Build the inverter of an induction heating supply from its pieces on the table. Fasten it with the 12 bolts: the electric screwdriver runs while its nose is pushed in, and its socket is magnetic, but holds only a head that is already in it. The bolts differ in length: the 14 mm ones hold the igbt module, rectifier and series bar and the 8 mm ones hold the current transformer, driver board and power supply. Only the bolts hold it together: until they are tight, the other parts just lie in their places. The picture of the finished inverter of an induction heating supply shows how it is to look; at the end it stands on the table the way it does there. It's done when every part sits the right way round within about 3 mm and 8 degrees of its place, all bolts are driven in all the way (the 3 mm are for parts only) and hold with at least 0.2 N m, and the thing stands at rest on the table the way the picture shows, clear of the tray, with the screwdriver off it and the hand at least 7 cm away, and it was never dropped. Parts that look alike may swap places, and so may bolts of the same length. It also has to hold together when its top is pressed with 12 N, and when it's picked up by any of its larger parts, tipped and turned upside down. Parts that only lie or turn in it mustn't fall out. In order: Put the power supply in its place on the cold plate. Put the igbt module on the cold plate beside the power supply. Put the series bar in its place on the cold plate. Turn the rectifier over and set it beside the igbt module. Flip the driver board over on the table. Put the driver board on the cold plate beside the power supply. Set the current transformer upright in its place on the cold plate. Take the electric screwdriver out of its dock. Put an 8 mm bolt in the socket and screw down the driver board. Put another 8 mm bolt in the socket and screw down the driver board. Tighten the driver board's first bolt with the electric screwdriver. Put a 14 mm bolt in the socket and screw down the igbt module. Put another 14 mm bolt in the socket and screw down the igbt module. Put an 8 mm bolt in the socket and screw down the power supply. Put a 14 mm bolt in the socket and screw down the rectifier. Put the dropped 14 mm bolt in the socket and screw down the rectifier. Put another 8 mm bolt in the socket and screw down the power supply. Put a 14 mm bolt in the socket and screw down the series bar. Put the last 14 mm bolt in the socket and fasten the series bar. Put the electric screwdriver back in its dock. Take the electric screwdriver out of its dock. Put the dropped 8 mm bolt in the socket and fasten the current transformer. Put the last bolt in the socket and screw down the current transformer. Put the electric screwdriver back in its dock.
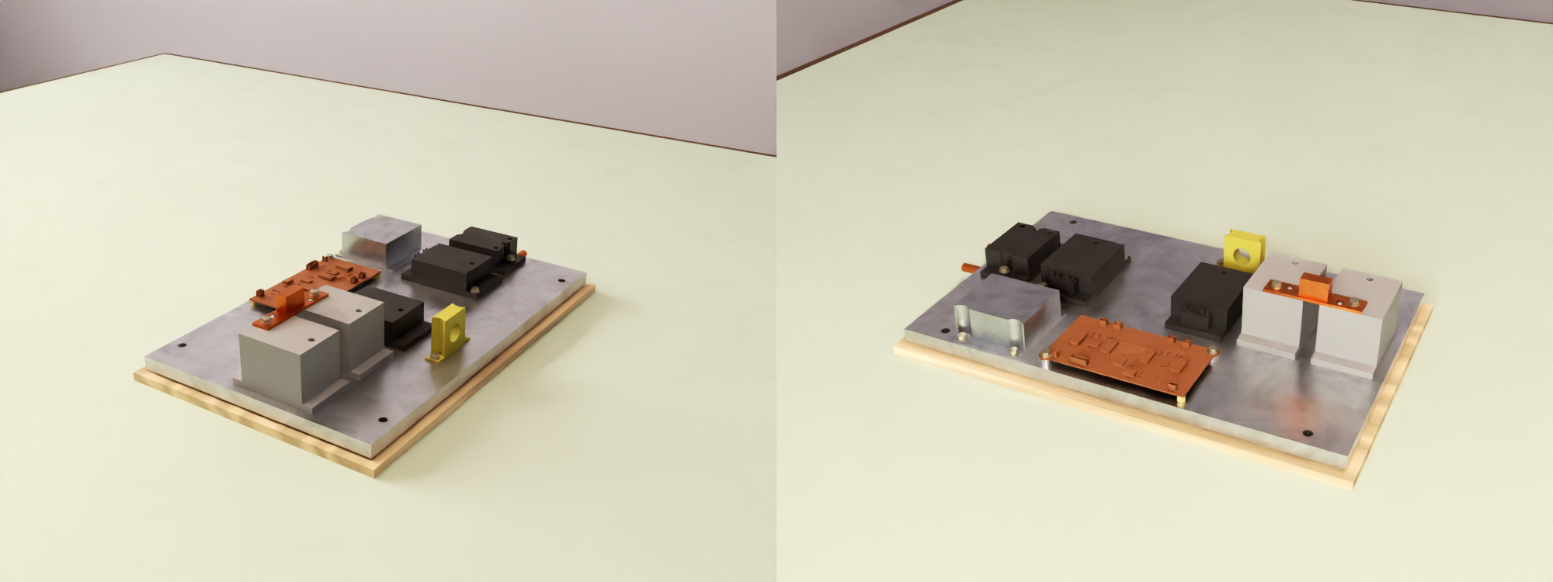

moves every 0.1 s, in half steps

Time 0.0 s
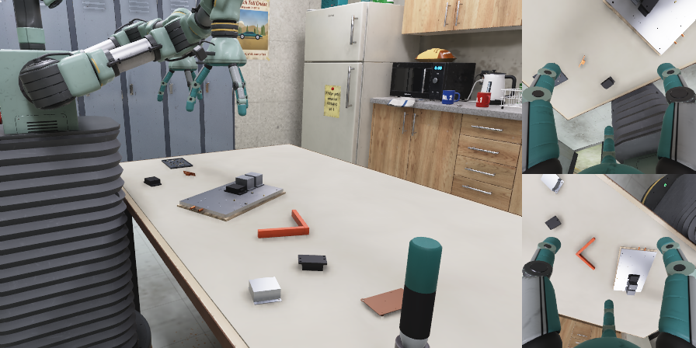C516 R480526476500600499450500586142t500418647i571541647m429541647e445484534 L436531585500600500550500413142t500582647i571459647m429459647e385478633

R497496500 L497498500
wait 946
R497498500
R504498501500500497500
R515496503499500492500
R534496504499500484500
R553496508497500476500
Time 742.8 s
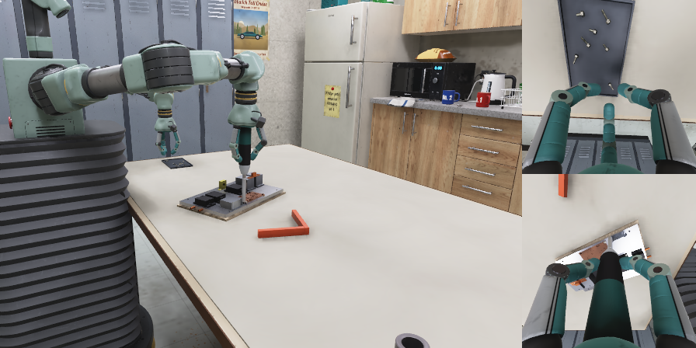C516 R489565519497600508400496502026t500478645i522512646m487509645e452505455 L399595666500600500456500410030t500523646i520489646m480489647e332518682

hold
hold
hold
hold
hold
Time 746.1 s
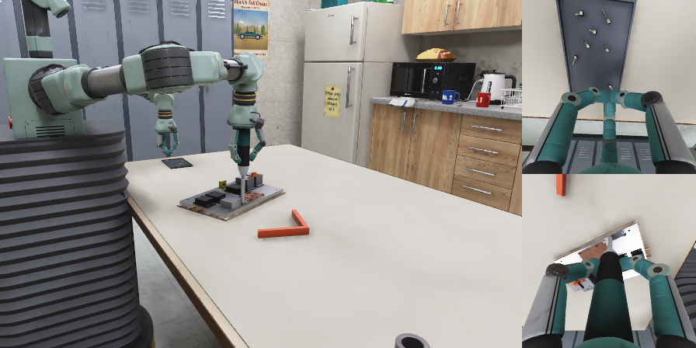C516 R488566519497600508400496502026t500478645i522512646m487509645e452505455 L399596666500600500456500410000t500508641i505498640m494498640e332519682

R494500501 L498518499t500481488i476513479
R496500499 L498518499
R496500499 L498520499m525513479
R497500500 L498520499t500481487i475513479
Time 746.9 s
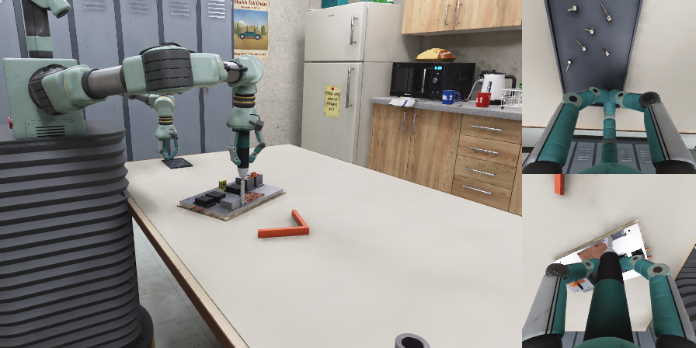C516 R488567519497600508400496502026t500478645i522512646m487509645e452506455 L399603666500600500456500410000t500507642i505498641m495498641e334523682

Lt500480486
Lt500483489i478512482m523512482
Lt500481487i475513479m525513479
Lt500480486i474514477m526514477
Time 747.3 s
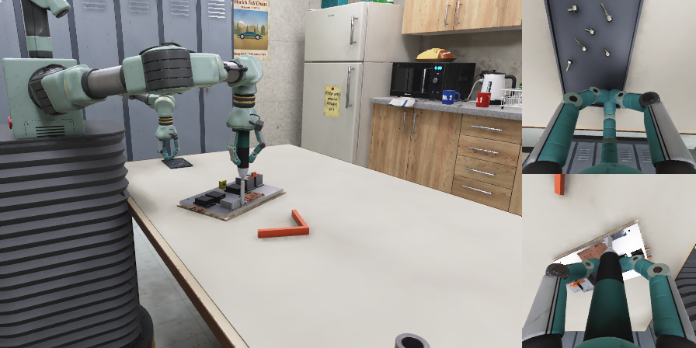C516 R488567519497600508400496502026t500478645i522512646m487509645e452506455 L399603666500600500456500410000t500507642i505498641m495498641e334523682

Lt500479486
hold
Lt500479485
Lm527514476
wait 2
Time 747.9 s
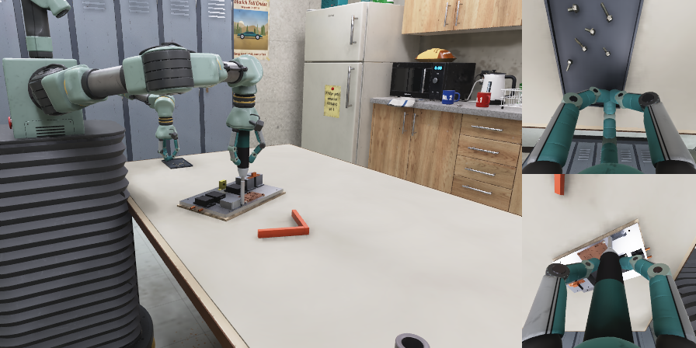C516 R488567519497600508400496502026t500478645i522512646m487509645e452506455 L399603666500600500456500410000t500507642i505498641m495498641e334523682

hold
hold
hold
Rt501529483
hold
hold
Ri464478473
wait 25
Rm533480470
hold
hold
hold
hold
hold
hold
hold
hold
hold
hold
hold
hold
hold
hold
hold
hold
hold
hold
hold
hold
Ri465477473
hold
hold
hold
Rt501529483
Rt501529483
Rt501529483
Rt501529483
Rt501529483
Rt501529483
Rt501529483
Rt501529483m532479470
Rt501529483
Rt501529483
Rt501529483
Rt501529483
Rt501529483
Rt501529483 L498500499
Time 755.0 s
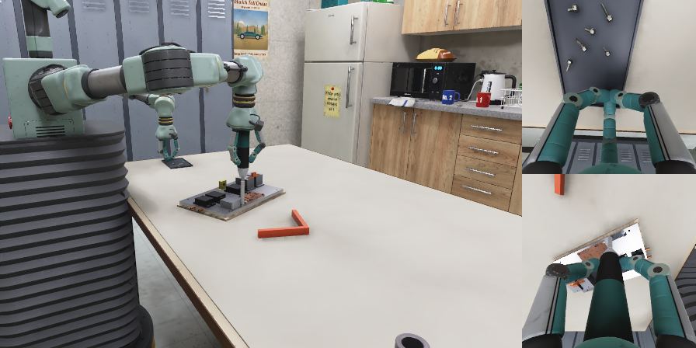C516 R488567519497600508400496502026t500478645i522512646m487509645e452506455 L399603666500600500456500410000t500507642i505498641m495498641e334523682

R498496499t501529483i464478473 L501500496
Rt501529483 L506500495
R498498499t501529483 L511500491
R497500500t501529483 L514500490
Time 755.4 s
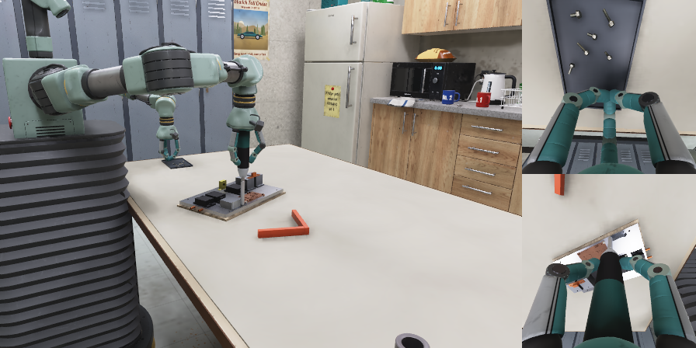C516 R488567519497600508400496502026t500478645i521513646m487509645e452506455 L401603665500600500456500410000t500507642i505498641m495498641e335523681

Rt501529483 L512500489i473514476
R496500499t501529483 L510496492t500482488i476513481m524513480
Rt501529483 L506496495i477512481m523512481
Rt501529483 Lt500481487i476513479m525513479
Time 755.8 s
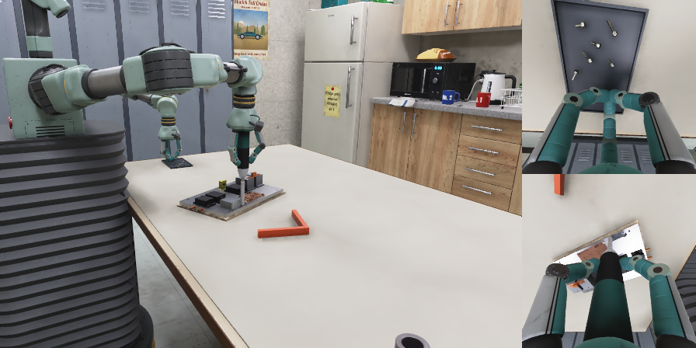C516 R488568519497600508400497502026t500478645i521513646m487509645e452506455 L403603664500600500456500410000t500507642i505498641m495498642e337523681

Rt501529483 Li476513479
Rt501529483 Lt500481488i476513480m524513480
R497498500t501529483
Rt501529483 Lt500482488i477512481
Rt501529483 Lt500482488m523512481
Rt501529483 Lt500483489i478512482m522512482
Rt501529483 Li479511483m522511483
Rt501529483 Lt500484490i479511484m521511484
Rt501529483
R497498500500500500500t501529483 Li480511484
Rt501529483i465477473 Lt500485491i480510485m520510485
Rt501529483 Li481510486
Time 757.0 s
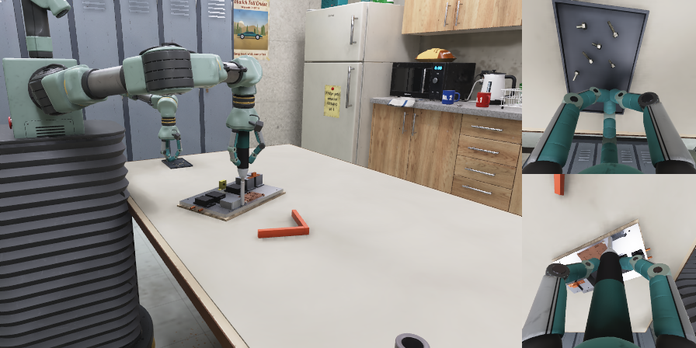C516 R488568519497600507400497502026t500478645i522512646m487509645e452506455 L403603664500600500456500410000t500508643i505498642m495498642e337523681

Rt501529483 Lm519510486
Rt501529483 Lt500486492i482510487m518509487
R498498499t501529483 Lt500487492i482509487
Rt501529483 Li483509488m517509488
Rt501529483 Lt500488493i484508489m516508489
Rt501529483m532480471 Lt500489494i485508490m515508490
Rt501529483 Li486507490m515507490
Rt501529483 L498496499t500490494i486507491m514507491
Rt501529483 L497490500t500490495i487507492m513506492
Rt501529483 L497482500t500491495i488506492
Rt501529483 L497470500t500498498i495502497m505502497
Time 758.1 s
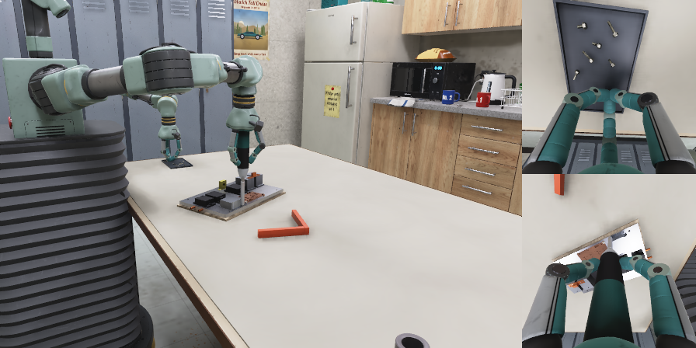C516 R488568519497600508400497502026t500478645i522512646m487509645e452506455 L403602664500600500456500410000t500508644i505498643m494498643e337522681

Rt501529483 L498462499t500509501i507495502m493495502
Rt501529483 L498460499t500514502i514491503m486491503
Rt501529483 L498462499i513491503
Rt501529483
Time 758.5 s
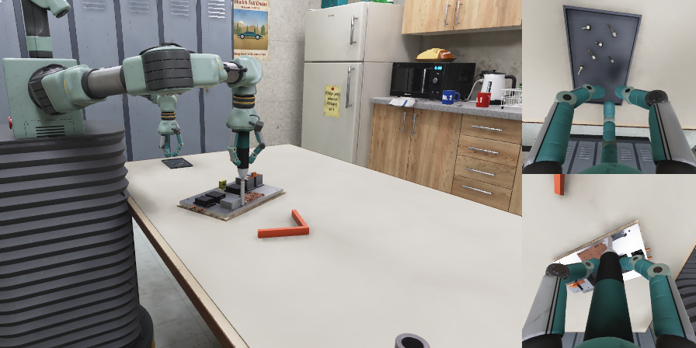C516 R488568519497600508400497502026t500478645i522512646m487509645e452506455 L403597664500600500456500410018t500519646i514492645m486492645e336519681

Rt501529483
Rt501529483 Lm499499501
Rt501529483 L498496499
Rt501529483
Rt501529483
Rt501529483
Rt501529483
Rt501529483
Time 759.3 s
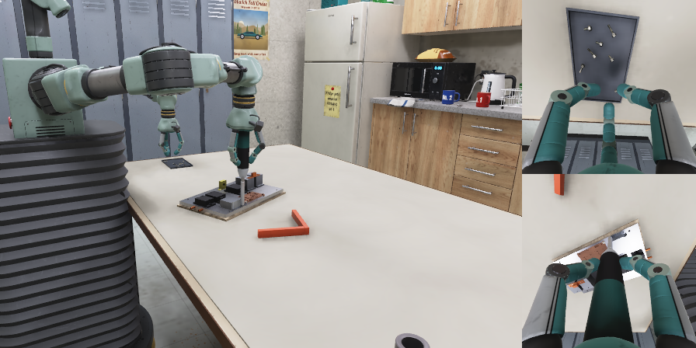C516 R488568519497600508400497502026t500478645i522512646m487509645e452506455 L403595664500600500456500410029t500522646i520488646m480489647e336519681

Rt501529483
Rt501529483
Rt501529483
Rt501529483
Rt501529483
Rt501529483
Rt501529483
Rt501529483i464478473
Rt501529483
Rt501529483
Rt501529483
Rt501529483
Rt501529483
Rt501529483
Rt501529483
Rt501529483
Rt501529483
Rt501529483
Rt501529483
Rt501529483
Rt501529483
Rt501529483i464477473
Rt501529483
Rt501529483
Rt501529483
Rt501529483
Rt501529483
Rt501529483
Rt501529483
Rt501529483
Rt501529483
Rt501529483
Rt501529483
Rt501529483
Rt501529483
Rt501529483
Rt501529483
Rt501529483
Rt501529483
Rt501529483
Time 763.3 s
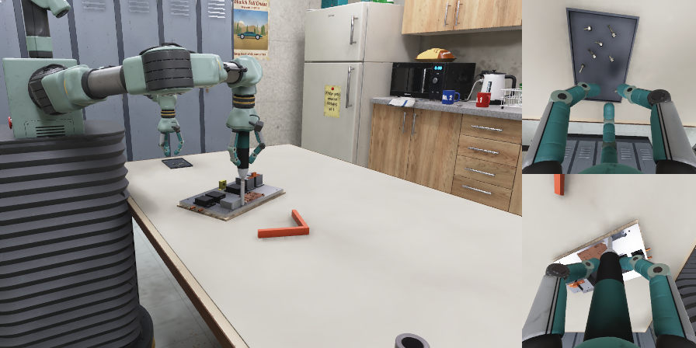C516 R488568519497600507400497502026t500478645i522512646m487509645e452506455 L403595664500600500456500410029t500522646i520488646m480489647e336519681

Rt501529483
Rt501529483
Rt501529483
Rt501529483
Rt501529483
Rt501529483
Rt501529483
Rt501529483
Rt501529483
Rt501529483
Rt501529483
Rt501529483
Rt501529483
Rt501529483
Rt501529483
Rt501529483
Rm532480472
hold
Rt501529483
Rt501529483
Rt501529483
Rt501529483
Rt501529483
Rt501529483
Rt501529483
Rt501529483
Rt501529483
R498496499t501529483 L497498500500494500500
R498494499t501529483 L494498501500488500500
R498492499t501529483 L490496503500478500500
Rt501529483 L486496502500470500500
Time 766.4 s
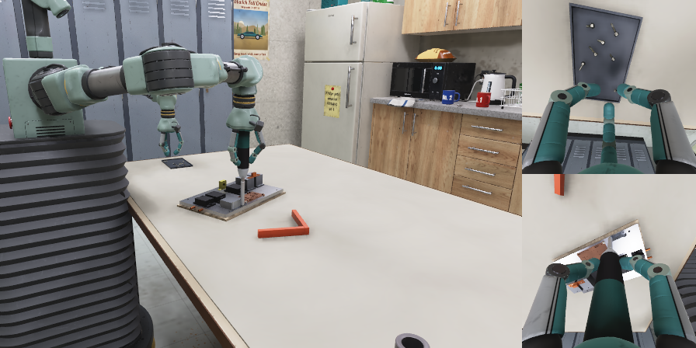C516 R488568519497600508400497502026t500478645i521512646m487509645e452506455 L402595665500600500462500407029t500522646i520488646m480489647e336519681

Rt501529483 L482496505500464500500
Rt501529483 L482496505500458500500
Rt501529483 L482498505501458498500
Rt501529483 L482498505501460498500
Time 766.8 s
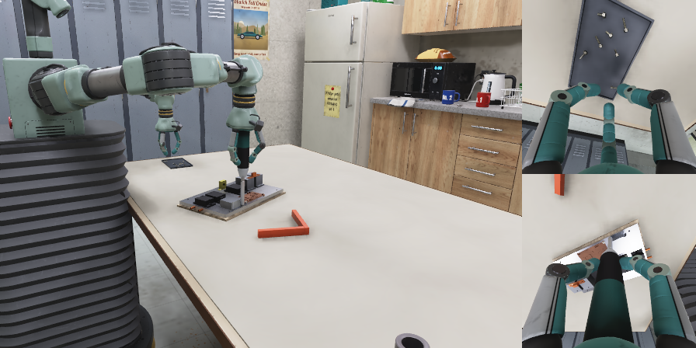C516 R488567519497600508400497502026t500478645i522512646m487509645e452506454 L400595665500600500483500401029t500522646i520488646m480489647e333520682

R497496500t501529483 L486498502500470500500
R497498500t501529483 L489498502500478500500
R496500499t501529483
Rt501529483
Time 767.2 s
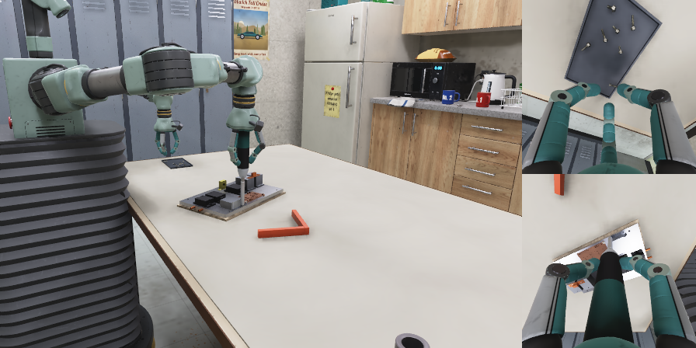C516 R488568519497600508400497502026t500478645i522512646m487509645e452506455 L398595666500600500495500400029t500522646i520488646m480489647e331520682

Rt501529483
Rt501529483
R498498499t501529483
Rt501529483
Rt501529483
Rt501529483
Rt501529483
Rt501529483
Rt501529483
Rt501529483
Rt501529483
Rt501529483i464477472
Rt501529483
Rt501529483
Rt501529483
Rt501529483
Rt501529483
Rt501529483
Rt501529483
Rt501529483
Rt501529483
Rt501529483m532481472
Rt501529483
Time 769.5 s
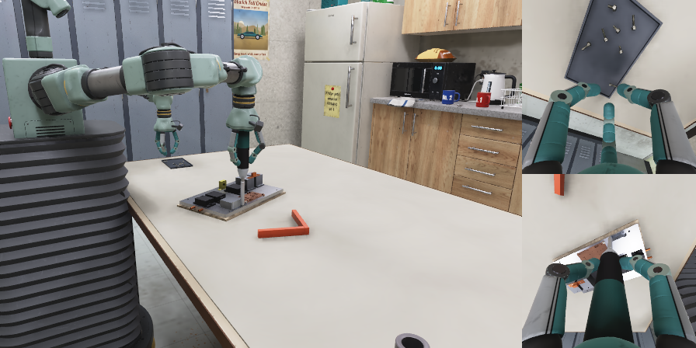C516 R488568519497600508400497502026t500478645i522512646m487509645e452506454 L398595666500600500496500400029t500522646i520488646m480489647e331520682

Rt501529483
Rt501529483
Rt501529483
Rt501529483
Rt501529483
Rt501529483
Rt501529483
Rt501529483
Rt501529483
Rt501529483
Rt501529483m532480472
Rt501529483
Rt501529483
Rt501529483
Rt501529483
Rt501529483
Rt501529483
Rt501529483
